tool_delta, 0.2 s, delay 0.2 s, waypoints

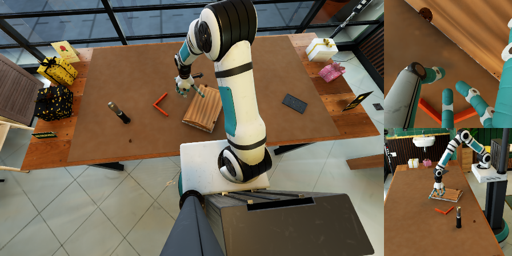R -39 750 557, 0 100 0, -61 0 -79, 26, tips 0 -21 147, 112 -36 130, 12 17 146, -13 17 147, -113 -37 129. Base. Camera 836, 0 92 38, 100 0 0

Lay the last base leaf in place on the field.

R473596500499500517501t500500500i500499500m501500500r500500500l500500500 B500500500
